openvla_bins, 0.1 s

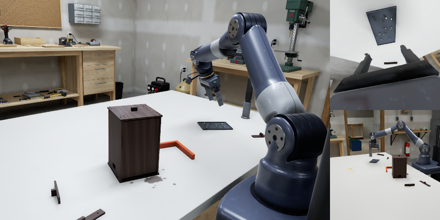R 234 -45 1249, 37 85 39, -29 -29 91, 87. Base. Camera 436, 6 -96 -29

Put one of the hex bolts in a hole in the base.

132 138 129 133 123 112 109 128 128 128
